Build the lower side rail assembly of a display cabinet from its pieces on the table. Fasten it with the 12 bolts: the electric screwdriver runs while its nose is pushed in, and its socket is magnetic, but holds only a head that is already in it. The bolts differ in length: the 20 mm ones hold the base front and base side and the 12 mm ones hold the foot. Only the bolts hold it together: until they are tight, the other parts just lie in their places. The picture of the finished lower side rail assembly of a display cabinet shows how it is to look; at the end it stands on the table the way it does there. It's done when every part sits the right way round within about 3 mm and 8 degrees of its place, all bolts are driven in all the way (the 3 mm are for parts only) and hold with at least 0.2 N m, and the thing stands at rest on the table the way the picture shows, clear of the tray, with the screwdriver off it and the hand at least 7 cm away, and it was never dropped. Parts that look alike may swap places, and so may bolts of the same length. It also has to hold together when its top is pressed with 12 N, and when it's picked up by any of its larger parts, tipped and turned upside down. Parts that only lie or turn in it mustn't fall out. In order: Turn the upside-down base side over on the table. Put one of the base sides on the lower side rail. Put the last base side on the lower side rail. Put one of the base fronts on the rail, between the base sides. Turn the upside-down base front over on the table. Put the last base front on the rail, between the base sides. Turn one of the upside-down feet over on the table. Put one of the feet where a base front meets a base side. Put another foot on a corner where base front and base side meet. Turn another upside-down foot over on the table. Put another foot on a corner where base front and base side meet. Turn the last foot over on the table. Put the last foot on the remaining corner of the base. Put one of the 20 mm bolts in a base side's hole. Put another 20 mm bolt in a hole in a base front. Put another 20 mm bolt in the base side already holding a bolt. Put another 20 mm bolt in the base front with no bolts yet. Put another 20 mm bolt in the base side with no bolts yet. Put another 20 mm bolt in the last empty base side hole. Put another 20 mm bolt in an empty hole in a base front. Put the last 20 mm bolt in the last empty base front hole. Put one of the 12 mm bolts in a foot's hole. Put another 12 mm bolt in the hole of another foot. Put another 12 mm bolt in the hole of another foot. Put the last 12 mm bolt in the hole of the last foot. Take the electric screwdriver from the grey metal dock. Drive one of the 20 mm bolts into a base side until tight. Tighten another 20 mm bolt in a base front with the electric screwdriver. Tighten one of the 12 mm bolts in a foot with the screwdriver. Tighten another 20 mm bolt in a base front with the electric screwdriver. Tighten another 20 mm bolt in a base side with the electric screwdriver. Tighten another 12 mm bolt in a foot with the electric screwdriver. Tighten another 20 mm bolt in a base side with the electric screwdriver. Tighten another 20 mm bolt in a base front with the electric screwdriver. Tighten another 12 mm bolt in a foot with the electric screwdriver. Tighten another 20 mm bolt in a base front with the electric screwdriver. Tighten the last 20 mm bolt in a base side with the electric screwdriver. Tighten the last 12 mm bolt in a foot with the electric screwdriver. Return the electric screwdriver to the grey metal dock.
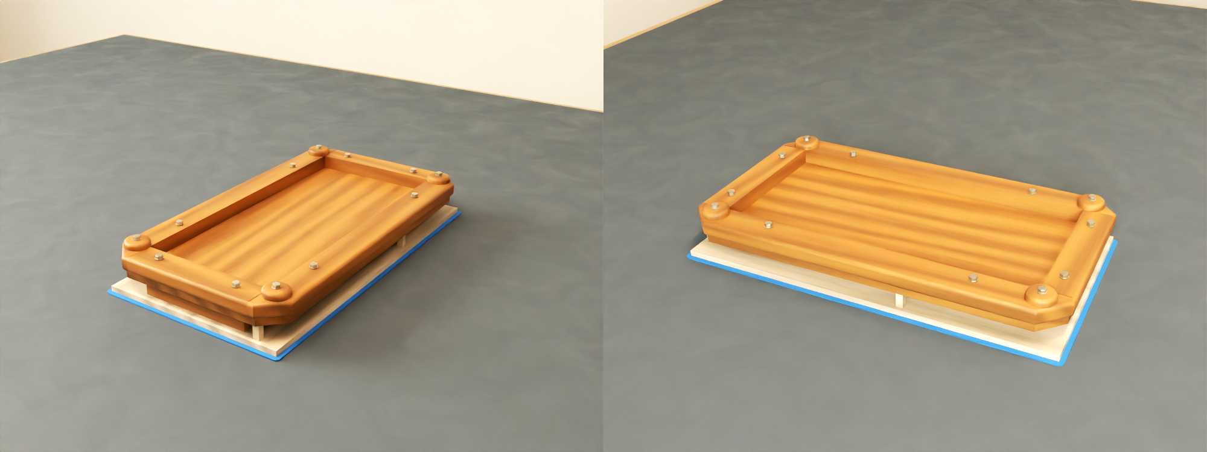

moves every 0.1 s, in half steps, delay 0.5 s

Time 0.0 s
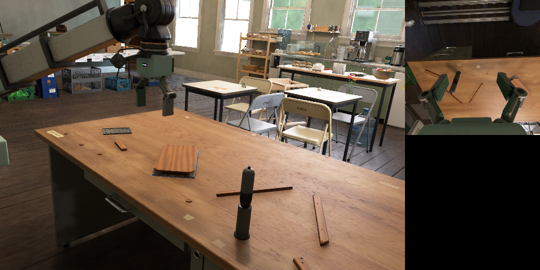C518 R475552447501600499429501570096e455504456

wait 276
R500492500
R500478500
R500458500
R500442500
R500432500e500430500
R500434500e499430502
R500446500e497440500
R500468500
hold
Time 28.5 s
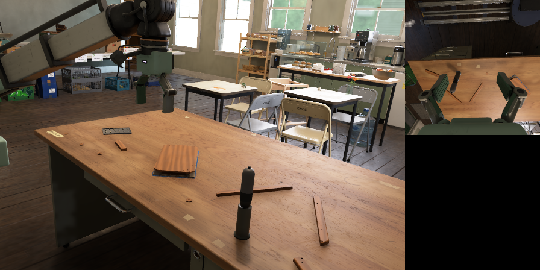C518 R475548447501600499429501570096e455500456

hold
hold
hold
hold
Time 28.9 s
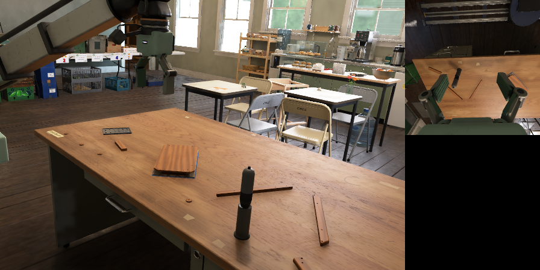C518 R475538447501600499429501570096e455490456

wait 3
B500497500
B500489500
B500478500
B500467500
B500458500
B500449501
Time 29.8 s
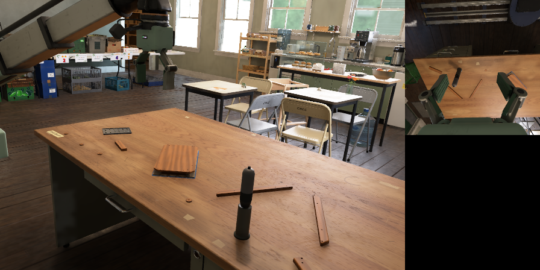C518 R475537447501600499429501570096e456490456

B500442501
B500436500
B500432500
B500430500
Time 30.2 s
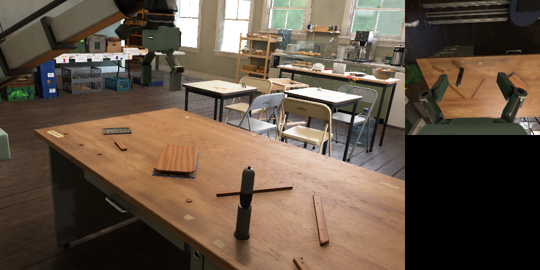C518 R484537438501600499429501570096e464490447

B500431501
B500433501
B500436501
B500441500
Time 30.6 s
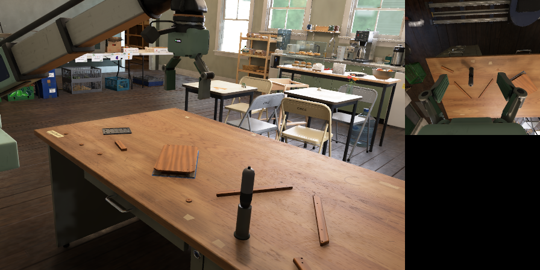C518 R503537420501600499429501570096e483490428

B500448500
B500456500
B499466500
B499476500
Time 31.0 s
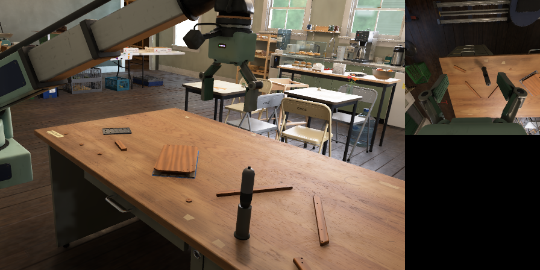C518 R520537402501600499428501570096e503490408

B500487500
hold
hold
hold
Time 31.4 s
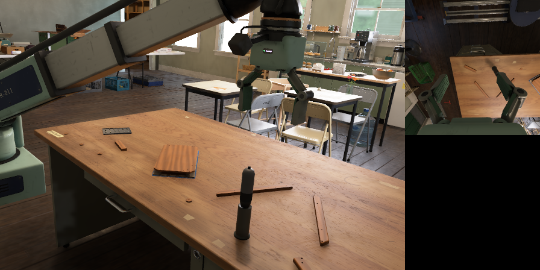C518 R535537387500600500428501570096e516490395

hold
hold
hold
hold
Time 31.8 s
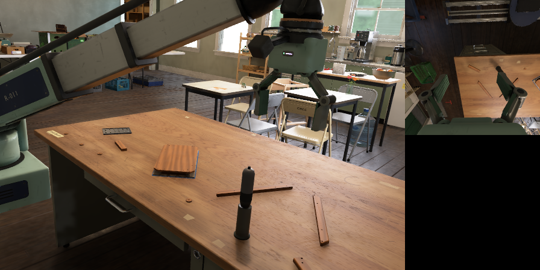C518 R538537384500600499428501570096e519490392

hold
hold
hold
hold
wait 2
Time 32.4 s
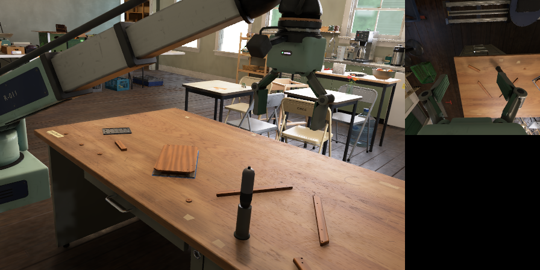C518 R538537384501600499428501570096e519490392

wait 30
R500500500500500500460
R503506502500504500460
R507514505499508502460
R517538510497524505460
R529566518495542507500
R540592526494560508500
R549610532495570507500
R552622534498576503500
R553628535500578497500
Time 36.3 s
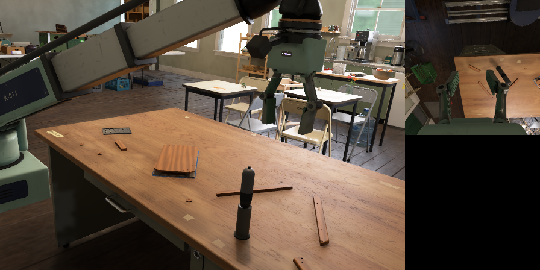C518 R539539384500600499432501573044e520492393

R553628535502580494500
R553626535501580491500
R553624535500580493500
R553624535499580494500
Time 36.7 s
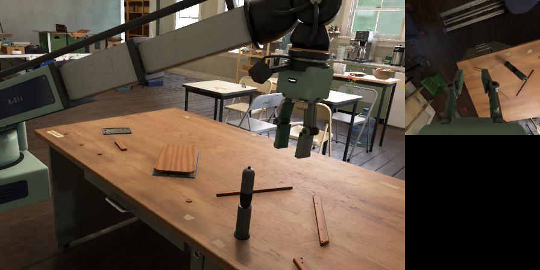C518 R547555389495600497461501592039e528506398

R553624535502582501500
R553624535503582507500
R552624537508580516500
R551622539515578523500
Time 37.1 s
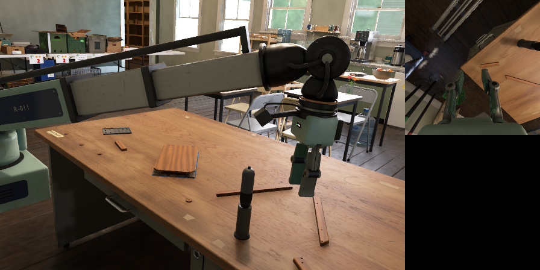C518 R555573394497600499499501600039e534524402

R551618539524576529500
R550612540533572533500
R545604537542568534500
R539594532547562533500
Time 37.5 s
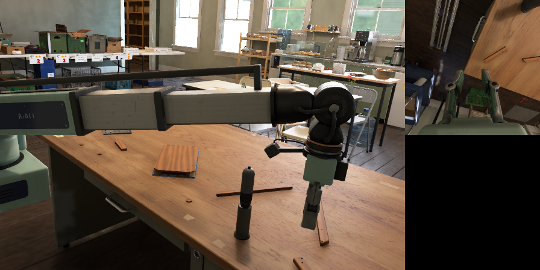C518 R564593400496600501542500591039e544541405

R534582529554556531500
R532574528558552526500
R528568522555546522500
R525562517547538516500
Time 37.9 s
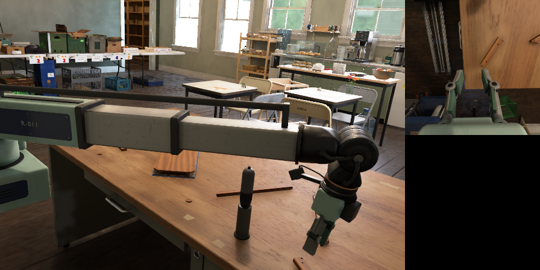C518 R573612406485597518575500566039e558560401

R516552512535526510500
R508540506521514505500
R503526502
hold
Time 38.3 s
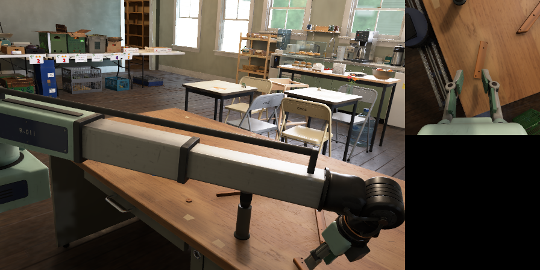C518 R579625411480584551592499539039e566579388

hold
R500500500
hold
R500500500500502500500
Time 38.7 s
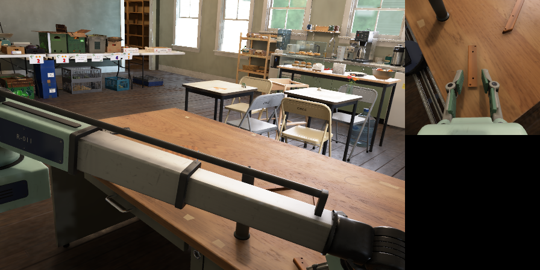C518 R581633412483571568597499525039e566590382

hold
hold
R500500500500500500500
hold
